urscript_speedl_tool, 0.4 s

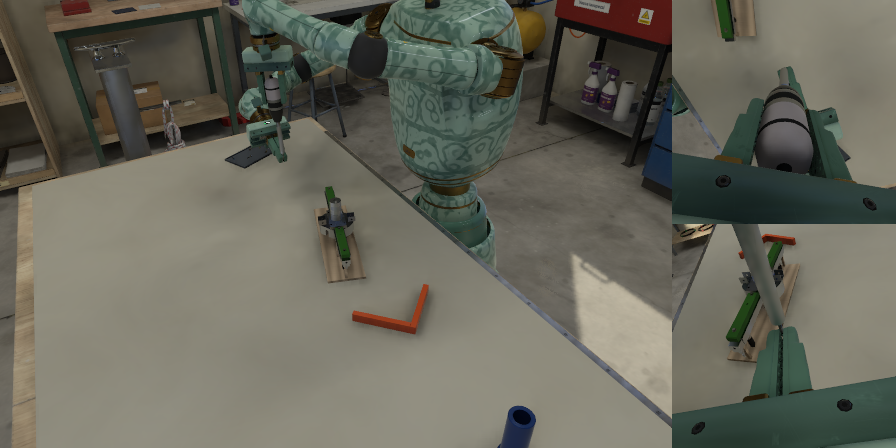R -175 633 1228, 41 38 -83, -90 1 -44, 2. L -175 469 1221, 3 100 -3, -99 4 13, 36. Base. Camera 779, -3 57 82, 100 5 0

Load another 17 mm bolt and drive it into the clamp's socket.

speedl(in_tool([0.000, 0.000, 0.000, 0.00, 0.00, 0.00]), a=5) # right
rq_move(255) # right
speedl(in_tool([0.000, 0.000, 0.000, -0.02, -0.01, 0.19]), a=5) # left
rq_move(253) # left
set_base([0.000, 0.000, 0.000])
